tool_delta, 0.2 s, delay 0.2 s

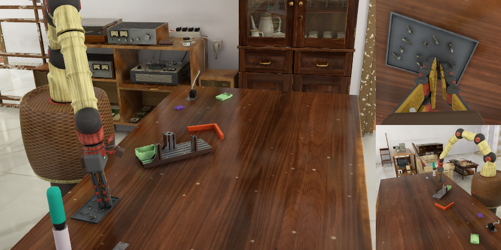R -302 786 1253, 8 100 -3, 1 3 100, 6. Base. Camera 809, -2 39 92, 100 4 0

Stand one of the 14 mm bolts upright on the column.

R497498465500500500499 B500500500
